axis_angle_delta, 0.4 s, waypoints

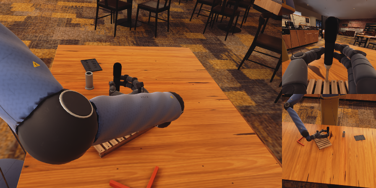R 635 -246 178, -20 98 0, 98 20 0, 22, tips 0 -23 175, 15 22 177, -15 22 177. Base. Camera 274 -962 708, 46 67 -58, 86 -50 10

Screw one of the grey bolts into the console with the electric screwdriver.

position: 0.0 0.0 -0.6; rotation: -0.51 0.15 0.85 0.2; gripper: 0.8; thumb: 0.0 2.1 -0.9; index: 0.0 -1.4 -0.4; middle: 0.0 -1.5 -0.5
base: 0.0 0.0 0.0
